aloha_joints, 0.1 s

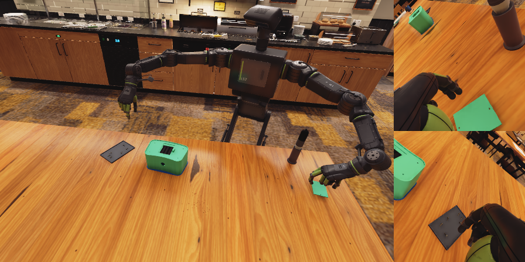R joints 83 65 -80 62 97 -57 -19, 581 -498 163, 0 0 -100, 98 22 0, 37, tips 15 11 124, 15 82 125, 6 44 74, -10 40 66, -22 39 59. L joints 78 59 -97 45 137 -80 -105, 489 462 53, 1 -2 -100, -16 99 -2, 78, tips 15 -1 124, 23 -93 125, 6 -93 125, -10 -40 66, -21 -39 59. Torso joints 369. Base. Camera 1276 195 748, -73 -33 -59, -44 90 5
[1.367, 1.027, -1.696, 0.784, 2.383, -1.403, -1.828, 0.81, 0.015, -0.001, 0.124, 0.023, -0.093, 0.125, 0.006, -0.093, 0.125, -0.010, -0.040, 0.066, -0.021, -0.039, 0.059, 1.447, 1.139, -1.394, 1.088, 1.696, -0.987, -0.331, 0.39, 0.015, 0.011, 0.124, 0.015, 0.082, 0.125, 0.006, 0.044, 0.074, -0.010, 0.040, 0.066, -0.022, 0.039, 0.059, 0.369, 0.000, 0.000, 0.000]

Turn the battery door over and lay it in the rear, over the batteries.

[1.356, 1.031, -1.693, 0.790, 2.384, -1.395, -1.833, 0.81, 0.015, 0.000, 0.124, 0.023, -0.093, 0.125, 0.006, -0.094, 0.125, -0.010, -0.040, 0.066, -0.021, -0.039, 0.059, 1.447, 1.139, -1.394, 1.088, 1.696, -0.987, -0.332, 0.39, 0.015, 0.011, 0.124, 0.015, 0.083, 0.125, 0.006, 0.044, 0.074, -0.010, 0.040, 0.065, -0.022, 0.039, 0.059, 0.369, 0.000, 0.000, 0.000]
